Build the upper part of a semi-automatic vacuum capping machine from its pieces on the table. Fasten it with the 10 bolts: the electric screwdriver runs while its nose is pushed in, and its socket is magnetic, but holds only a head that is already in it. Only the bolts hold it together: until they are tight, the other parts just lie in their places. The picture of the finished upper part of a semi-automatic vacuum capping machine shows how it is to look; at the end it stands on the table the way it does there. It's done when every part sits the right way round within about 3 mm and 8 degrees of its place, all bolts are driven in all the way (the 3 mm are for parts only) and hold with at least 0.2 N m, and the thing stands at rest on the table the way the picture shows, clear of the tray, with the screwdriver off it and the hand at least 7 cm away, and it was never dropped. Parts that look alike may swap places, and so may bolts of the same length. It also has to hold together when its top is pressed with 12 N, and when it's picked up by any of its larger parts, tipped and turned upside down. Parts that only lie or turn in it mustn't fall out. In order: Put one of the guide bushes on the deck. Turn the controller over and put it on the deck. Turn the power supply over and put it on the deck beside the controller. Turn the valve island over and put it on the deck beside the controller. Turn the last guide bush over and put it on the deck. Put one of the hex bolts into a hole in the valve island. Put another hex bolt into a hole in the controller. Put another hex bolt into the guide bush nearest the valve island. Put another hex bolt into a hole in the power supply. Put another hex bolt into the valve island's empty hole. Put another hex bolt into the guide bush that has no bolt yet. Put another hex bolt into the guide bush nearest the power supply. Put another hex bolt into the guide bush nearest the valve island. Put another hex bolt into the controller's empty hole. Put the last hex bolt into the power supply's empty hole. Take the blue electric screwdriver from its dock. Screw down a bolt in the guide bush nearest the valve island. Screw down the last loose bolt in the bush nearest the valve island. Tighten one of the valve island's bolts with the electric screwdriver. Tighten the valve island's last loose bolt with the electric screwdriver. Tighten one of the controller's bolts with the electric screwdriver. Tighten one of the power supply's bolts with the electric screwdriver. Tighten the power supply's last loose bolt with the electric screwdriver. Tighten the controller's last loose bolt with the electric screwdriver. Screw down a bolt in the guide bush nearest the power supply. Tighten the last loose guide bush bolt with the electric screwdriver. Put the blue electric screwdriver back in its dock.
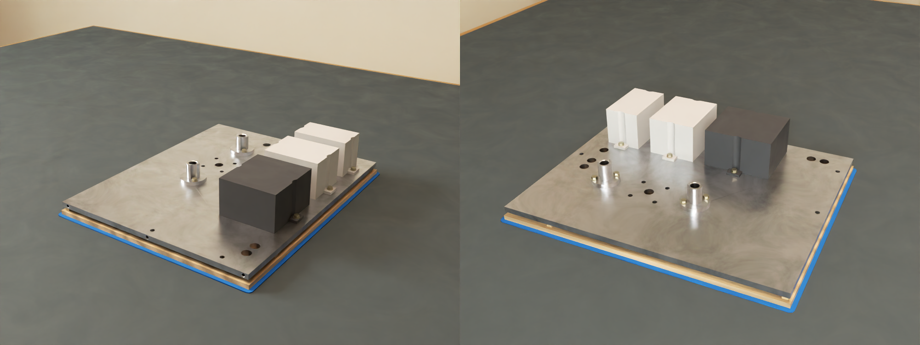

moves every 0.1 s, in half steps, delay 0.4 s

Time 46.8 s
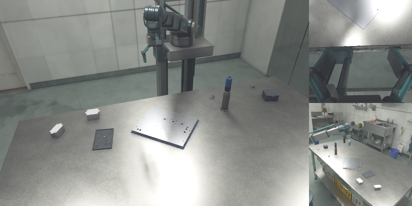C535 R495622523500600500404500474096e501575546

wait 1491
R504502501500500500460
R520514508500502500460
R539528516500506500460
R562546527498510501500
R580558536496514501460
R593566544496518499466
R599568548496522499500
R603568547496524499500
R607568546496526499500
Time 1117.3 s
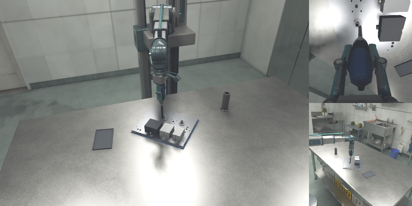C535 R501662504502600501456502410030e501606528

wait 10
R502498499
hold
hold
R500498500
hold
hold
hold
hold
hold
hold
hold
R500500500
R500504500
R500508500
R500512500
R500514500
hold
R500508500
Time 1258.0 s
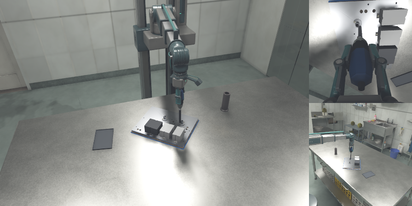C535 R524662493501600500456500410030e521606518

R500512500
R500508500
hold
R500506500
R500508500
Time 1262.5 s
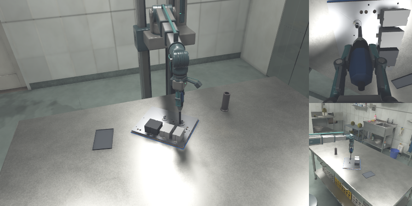C535 R524665493501600500456500410030e521608518

hold
hold
hold
hold
R500512500
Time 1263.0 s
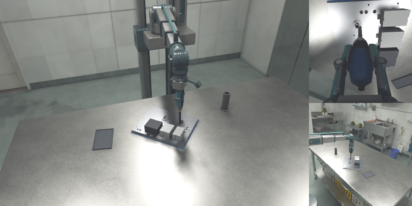C535 R524666493501600500456500410030e521609518

hold
hold
R500510500
hold
hold
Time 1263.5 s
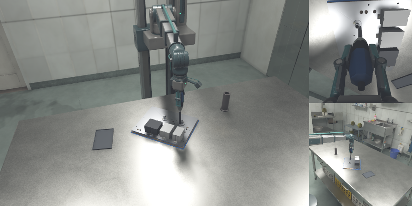C535 R524666493501600499456500410030e521609518

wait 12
R500504500
R499488498
R497470499
R497452499501500502500
R507444502498500505500
R529454511498500507500
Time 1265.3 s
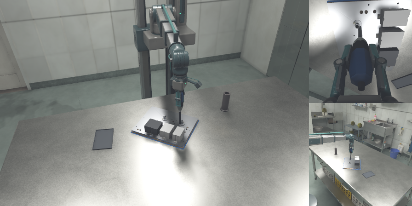C535 R524665493501600500456500410030e521608518

R548476517498500507500
R555492519498500507500
R544504517
R527514510499500503500
R510522503499500503500
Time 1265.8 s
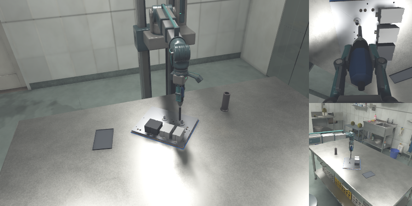C535 R526657494499600499456499410030e525601520

R498522501
R496516499
hold
hold
hold
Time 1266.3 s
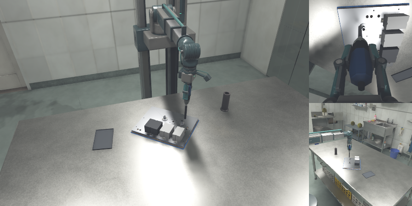C535 R533659496495600498456496410030e531603522

hold
R500500500
hold
hold
hold
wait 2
